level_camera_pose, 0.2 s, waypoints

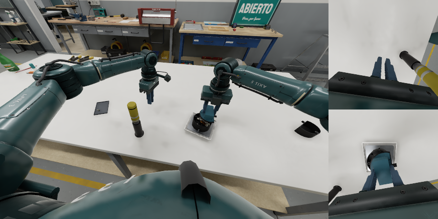R 211 395 382, 0 100 0, 96 0 -27, 36. L -71 401 461, -3 99 -12, -37 -12 -92, 11. Base. Camera 528, 0 71 70, 100 0 0
R553599345500600500596500473036 L482600365497599488463488408011 B500500500

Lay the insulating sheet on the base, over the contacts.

R548605348500600500588500452027
